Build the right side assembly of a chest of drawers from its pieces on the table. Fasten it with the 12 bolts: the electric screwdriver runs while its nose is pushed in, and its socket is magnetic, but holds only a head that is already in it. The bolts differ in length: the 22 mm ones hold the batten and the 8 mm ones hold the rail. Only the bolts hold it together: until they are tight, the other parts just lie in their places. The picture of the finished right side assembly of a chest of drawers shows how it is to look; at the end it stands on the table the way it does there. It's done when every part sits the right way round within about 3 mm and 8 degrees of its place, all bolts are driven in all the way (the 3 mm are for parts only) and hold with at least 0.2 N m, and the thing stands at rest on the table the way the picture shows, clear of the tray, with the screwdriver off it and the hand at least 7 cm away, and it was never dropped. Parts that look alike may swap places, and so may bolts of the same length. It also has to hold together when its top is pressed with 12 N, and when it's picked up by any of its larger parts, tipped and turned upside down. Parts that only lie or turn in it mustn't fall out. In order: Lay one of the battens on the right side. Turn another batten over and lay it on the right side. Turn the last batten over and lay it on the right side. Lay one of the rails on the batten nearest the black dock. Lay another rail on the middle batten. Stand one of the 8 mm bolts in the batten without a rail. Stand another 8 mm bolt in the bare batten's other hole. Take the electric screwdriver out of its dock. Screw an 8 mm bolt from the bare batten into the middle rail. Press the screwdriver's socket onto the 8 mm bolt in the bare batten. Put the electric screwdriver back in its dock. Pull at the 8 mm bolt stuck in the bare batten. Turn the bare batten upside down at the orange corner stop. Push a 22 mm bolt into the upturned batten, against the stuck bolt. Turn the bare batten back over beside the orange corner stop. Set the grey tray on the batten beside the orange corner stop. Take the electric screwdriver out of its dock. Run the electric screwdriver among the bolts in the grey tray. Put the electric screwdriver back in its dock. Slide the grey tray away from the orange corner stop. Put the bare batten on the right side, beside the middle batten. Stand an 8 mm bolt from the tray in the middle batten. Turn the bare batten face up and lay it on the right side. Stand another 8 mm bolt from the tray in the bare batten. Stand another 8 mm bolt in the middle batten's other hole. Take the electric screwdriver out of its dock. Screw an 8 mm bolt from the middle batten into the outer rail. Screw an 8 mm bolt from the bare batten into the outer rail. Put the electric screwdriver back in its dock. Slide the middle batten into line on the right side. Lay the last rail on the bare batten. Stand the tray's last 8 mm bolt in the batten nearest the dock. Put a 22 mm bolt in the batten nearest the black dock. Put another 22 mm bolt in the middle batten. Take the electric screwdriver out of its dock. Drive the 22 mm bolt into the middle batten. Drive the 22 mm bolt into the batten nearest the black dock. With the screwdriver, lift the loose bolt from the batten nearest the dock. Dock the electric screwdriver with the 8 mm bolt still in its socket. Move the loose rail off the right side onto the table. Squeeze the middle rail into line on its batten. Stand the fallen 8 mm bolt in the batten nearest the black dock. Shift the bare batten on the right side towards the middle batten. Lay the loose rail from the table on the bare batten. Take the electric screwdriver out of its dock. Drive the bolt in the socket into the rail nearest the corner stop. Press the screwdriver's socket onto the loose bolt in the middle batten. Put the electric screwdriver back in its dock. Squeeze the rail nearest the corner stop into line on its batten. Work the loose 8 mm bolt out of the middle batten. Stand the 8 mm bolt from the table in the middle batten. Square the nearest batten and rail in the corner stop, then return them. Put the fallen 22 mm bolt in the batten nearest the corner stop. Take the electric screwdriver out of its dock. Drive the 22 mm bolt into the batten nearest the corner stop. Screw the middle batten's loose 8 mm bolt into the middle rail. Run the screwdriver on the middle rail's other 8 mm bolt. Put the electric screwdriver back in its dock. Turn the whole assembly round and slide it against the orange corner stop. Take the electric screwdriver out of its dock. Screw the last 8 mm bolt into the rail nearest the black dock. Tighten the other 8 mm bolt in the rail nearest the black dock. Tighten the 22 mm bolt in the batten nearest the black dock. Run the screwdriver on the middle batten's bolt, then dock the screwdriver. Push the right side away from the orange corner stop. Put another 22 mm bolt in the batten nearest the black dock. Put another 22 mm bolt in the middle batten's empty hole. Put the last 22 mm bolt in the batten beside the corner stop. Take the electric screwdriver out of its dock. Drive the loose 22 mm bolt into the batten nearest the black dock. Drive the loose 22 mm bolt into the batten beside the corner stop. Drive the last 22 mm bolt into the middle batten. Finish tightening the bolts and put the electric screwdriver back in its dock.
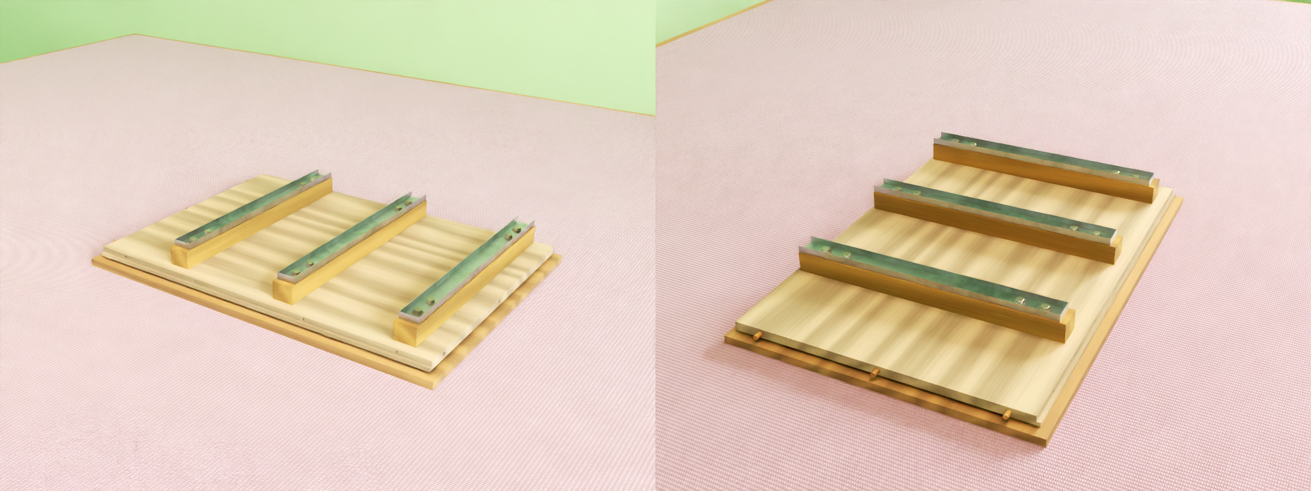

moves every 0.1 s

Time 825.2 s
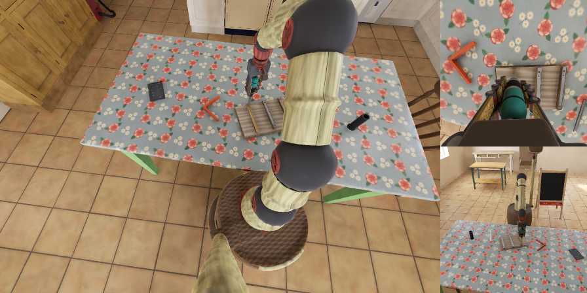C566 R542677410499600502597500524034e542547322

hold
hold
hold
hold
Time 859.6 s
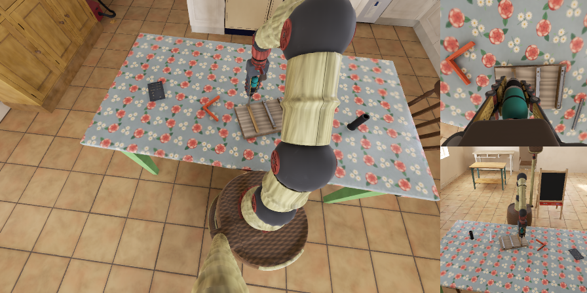C566 R542677410502600502597498524034e541547322

R500499499
hold
R500499498
hold
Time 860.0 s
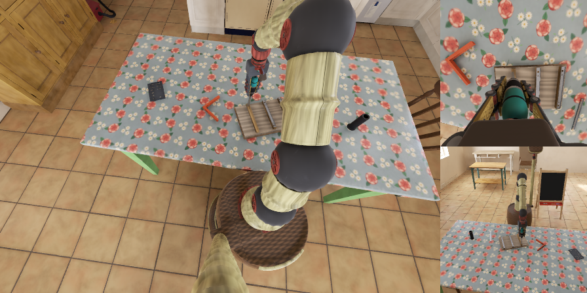C566 R542677410502600502597497524034e541547322

hold
hold
hold
hold
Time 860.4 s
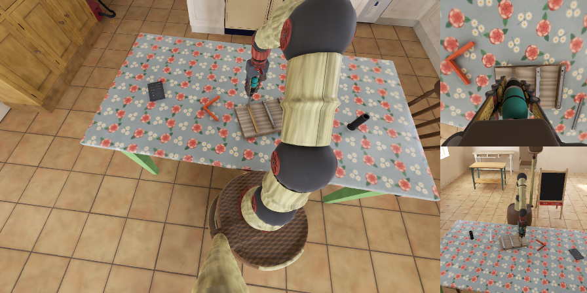C566 R542677410502600503597497524034e541547322

hold
hold
hold
hold
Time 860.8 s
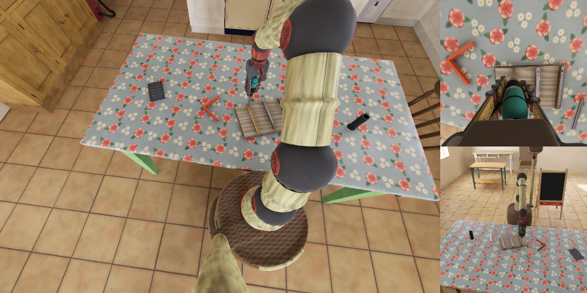C566 R542677410502600503597497524034e541547322

hold
hold
hold
hold
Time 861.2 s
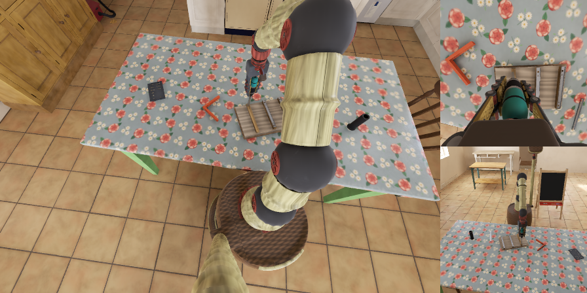C566 R542677410502600503597497524034e541547322

hold
hold
hold
hold
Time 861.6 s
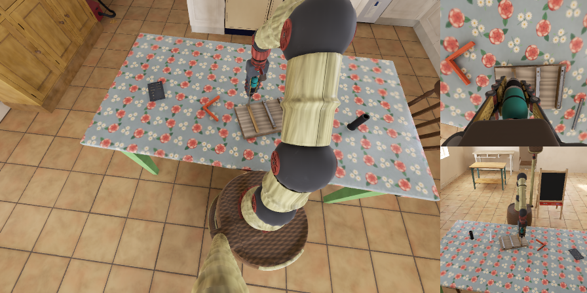C566 R542677410502600503597497524034e541547322

R500498498
hold
hold
R500497499
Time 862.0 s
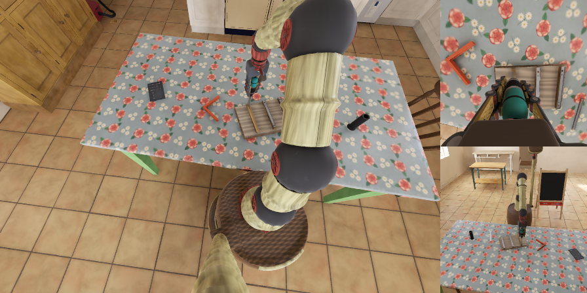C566 R542677409502600503597497524034e541547321

hold
hold
hold
R500496499
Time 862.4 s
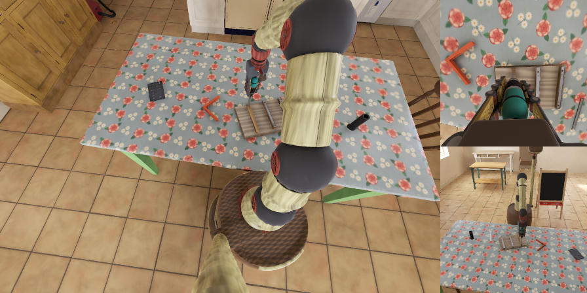C566 R542677409502600503597497524034e541547321

hold
hold
hold
R500496498
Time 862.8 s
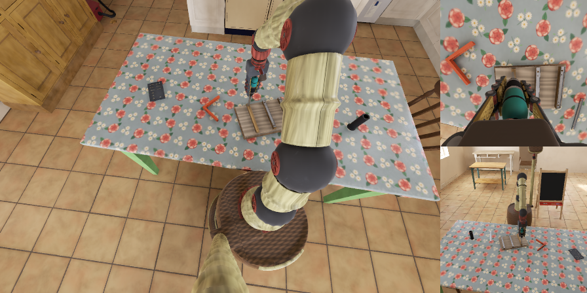C566 R542676409502600502597497524034e541547321

hold
hold
R500498499
hold
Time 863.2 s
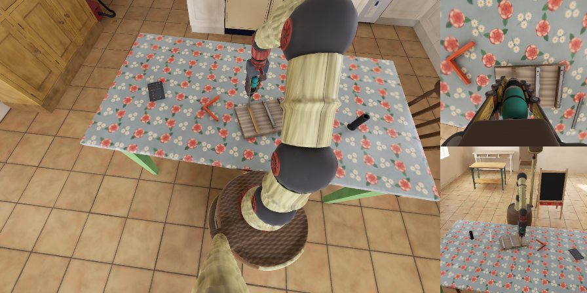C566 R542676409502600503597497524034e541547321

hold
hold
hold
hold
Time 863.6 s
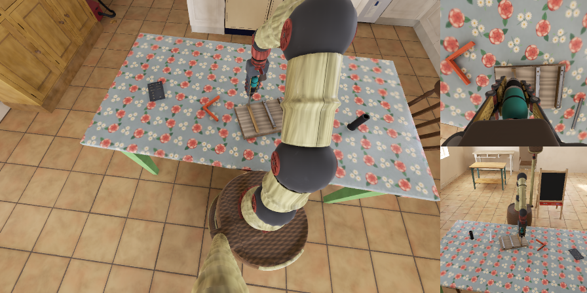C566 R542676409502600503597497524034e541547321

hold
hold
hold
hold
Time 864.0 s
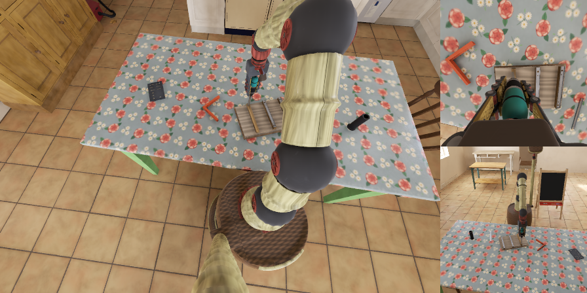C566 R542676409502600503597497524034e541547321

hold
hold
hold
hold
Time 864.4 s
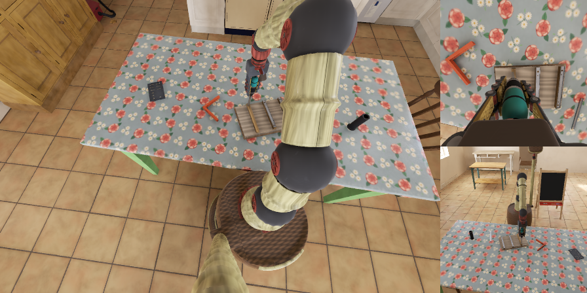C566 R542676409502600503597497524034e541547321

hold
hold
hold
R500496499
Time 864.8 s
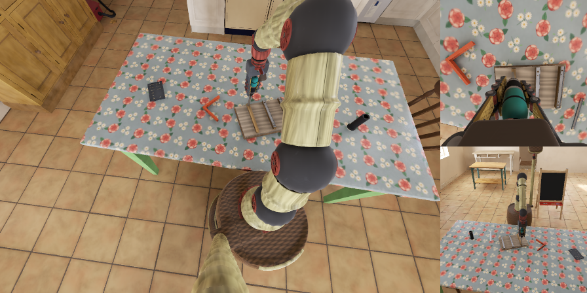C566 R542676409502600503597497524034e541547321

hold
hold
hold
hold
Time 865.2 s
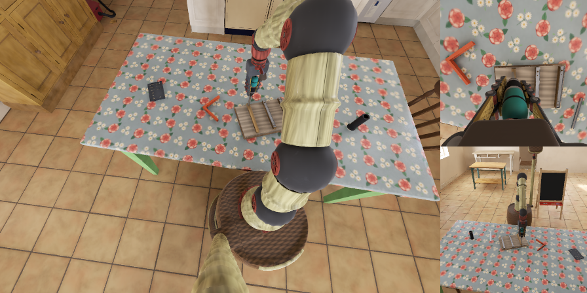C566 R542676409503600502597497524034e541547321

R500497498
hold
hold
hold
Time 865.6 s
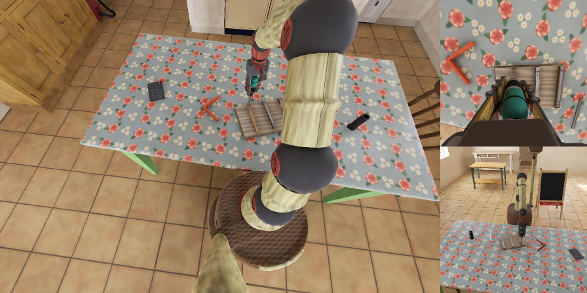C566 R542676409502600503597497524034e541547321

hold
hold
hold
hold
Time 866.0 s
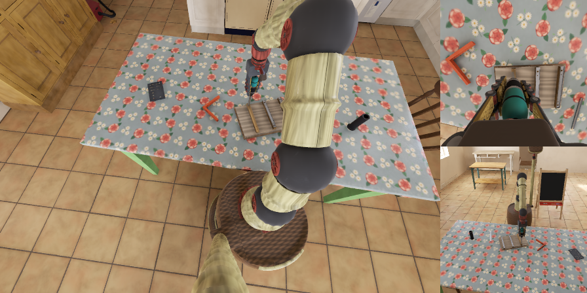C566 R542676409502600503597497524034e541547321

hold
hold
hold
hold
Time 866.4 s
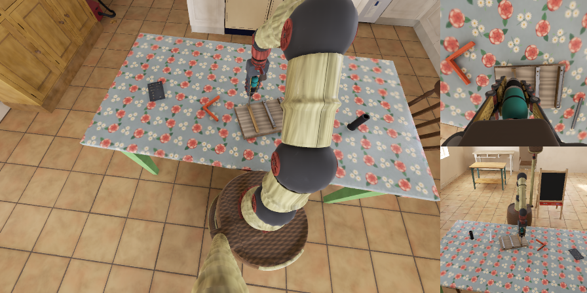C566 R542676409502600503597497524034e541547321

hold
hold
hold
hold
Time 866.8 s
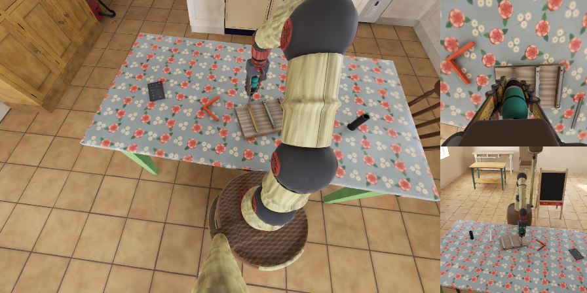C566 R542676409502600503597497524034e541547321

hold
hold
hold
hold
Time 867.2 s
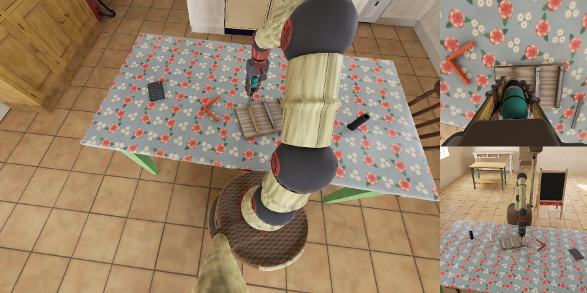C566 R542676409502600503597497524034e541547321

R500496499
hold
hold
R499497498
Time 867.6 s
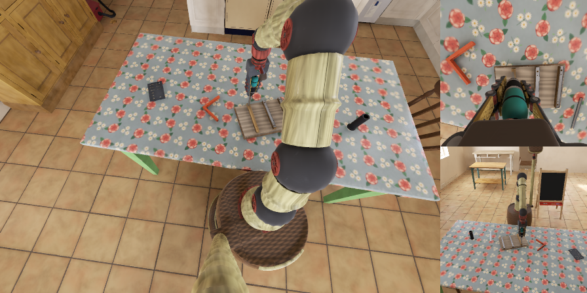C566 R542676409502600502597497524034e541547321

hold
hold
R500497499499500500500
hold
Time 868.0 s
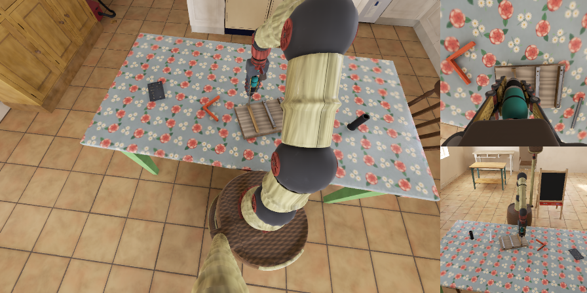C566 R542675409502600502597497524034e541546321

hold
hold
hold
hold
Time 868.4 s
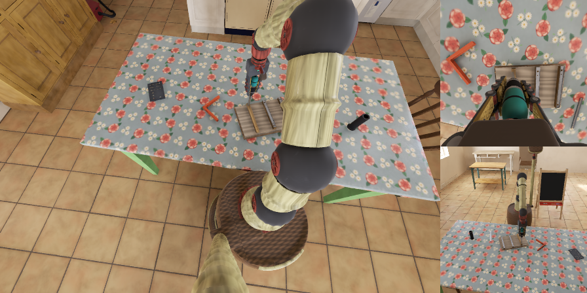C566 R542675409502600502597497524034e541546321

hold
hold
hold
hold
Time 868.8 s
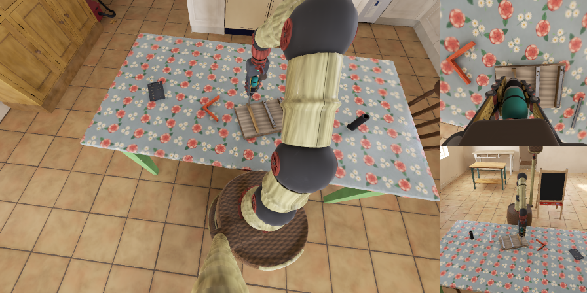C566 R542675409502600502597497524034e541547321

hold
hold
hold
hold
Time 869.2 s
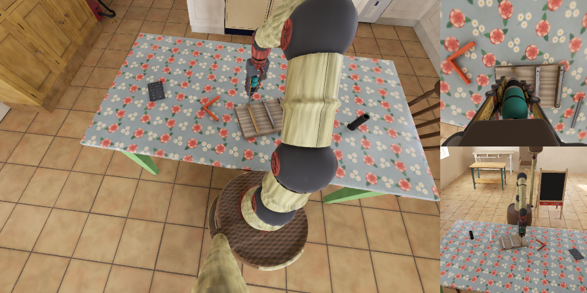C566 R542675409502600502597497524034e541547321

hold
hold
hold
hold
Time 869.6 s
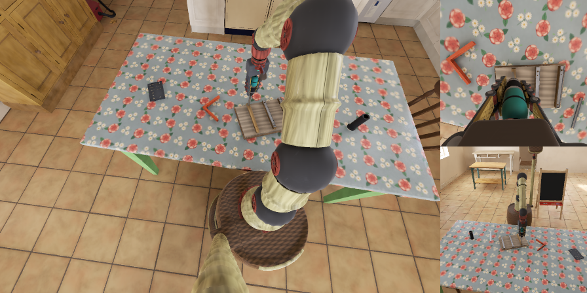C566 R542675409502600502597497524034e541547321

hold
hold
hold
hold
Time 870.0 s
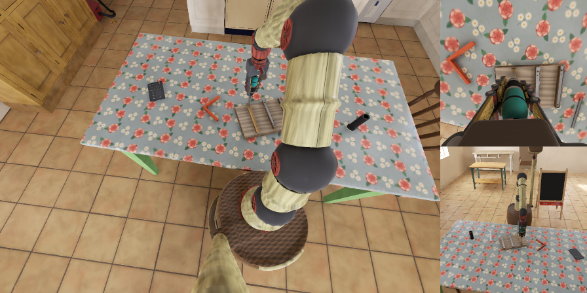C566 R542675409502600502597497524034e541547321

hold
hold
hold
hold
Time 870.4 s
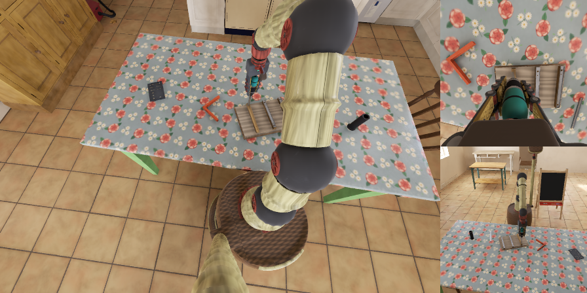C566 R542675409502600502597497524034e541547321

hold
hold
hold
hold
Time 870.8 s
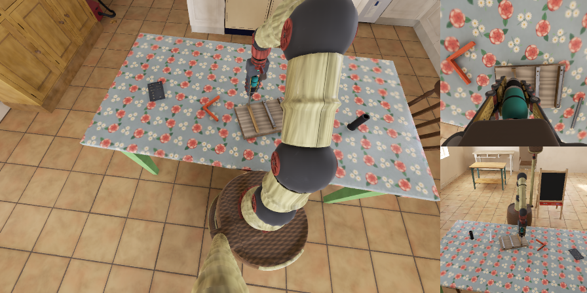C566 R542675409502600502597497524034e541547321

hold
hold
hold
hold
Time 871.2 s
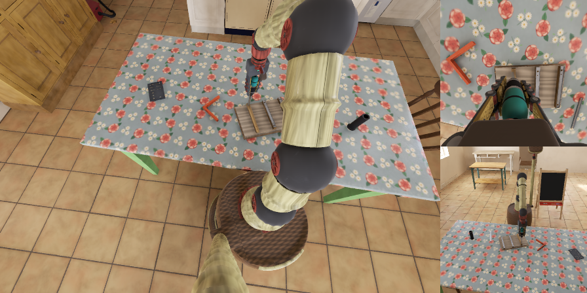C566 R542675409502600502597497524034e541547321

hold
hold
hold
hold
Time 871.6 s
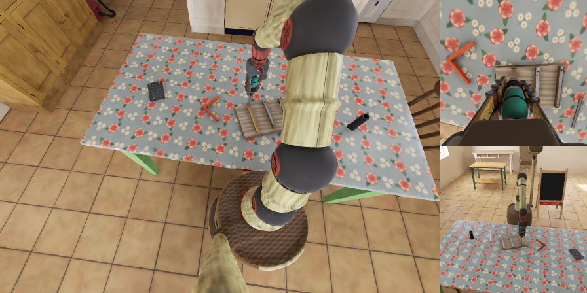C566 R542675409502600502597497524034e541547321

hold
hold
hold
hold
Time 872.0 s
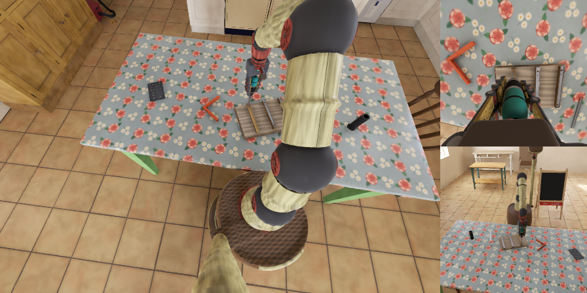C566 R542675409502600502597497524034e541547321

hold
hold
hold
hold
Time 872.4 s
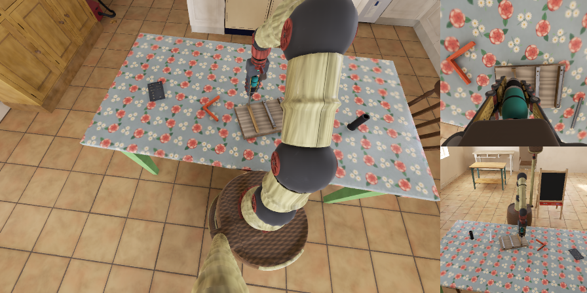C566 R542675409502600502597497524034e541547321

hold
hold
hold
hold
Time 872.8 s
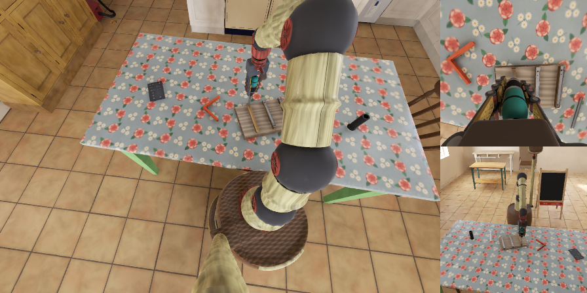C566 R542675409502600502597497524034e541547321

hold
hold
hold
hold
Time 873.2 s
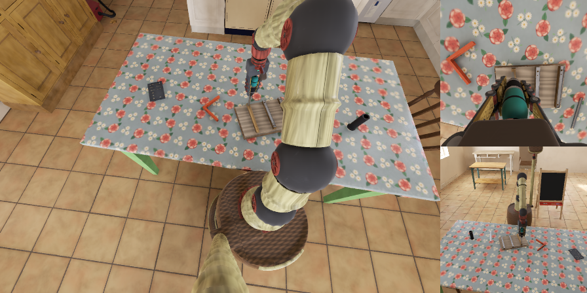C566 R542675409502600502597497524034e541547321

hold
hold
hold
hold
